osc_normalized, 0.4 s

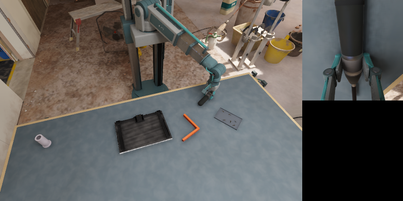R 579 276 19, -1 3 -100, -87 -49 0, 34. Base. Camera 1177 -277 909, -59 14 -79, 27 96 -3

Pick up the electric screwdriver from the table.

[0.001, -0.001, 0.036, 0.000, 0.000, 0.000, 1.00, 0.000, 0.000, 0.000]
